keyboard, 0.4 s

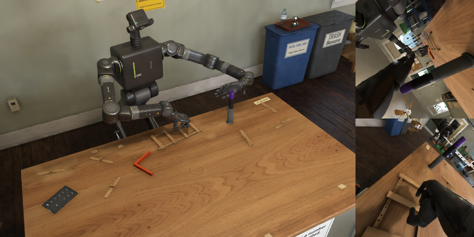R -30 1203 1520, -1 100 1, 89 0 46, 20, tips 17 22 107, 17 71 108, 6 43 74, -10 40 66, -21 39 59. L 290 1073 1635, -11 15 -98, 99 8 -10, 30, tips 55 -104 74, 27 -144 97, 4 -154 102, -18 -145 97, -40 -123 85. Base. Camera 2001, -3 59 80, 100 5 0

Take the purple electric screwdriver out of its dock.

L> d6 f3 s16
